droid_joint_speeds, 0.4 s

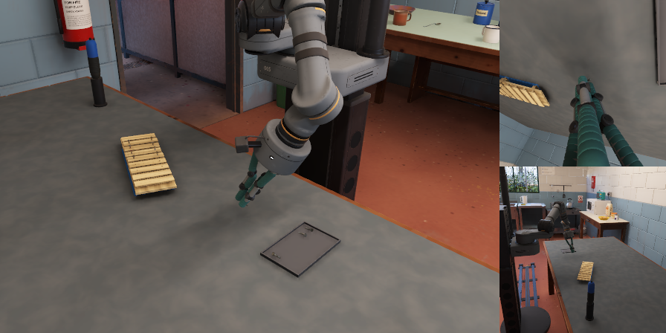R joints 1 -59 58 87 -45 67 -139, 488 220 55, 16 -47 -87, -28 82 -49, 5. Torso joints 747. Base. Camera 1083 824 612, -62 -61 -49, -71 71 1

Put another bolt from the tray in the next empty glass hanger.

[0.27, -0.42, -0.04, 0.66, -0.82, -0.03, 0.48, 1.00, -0.025, 0.000, 0.000, 0.000]
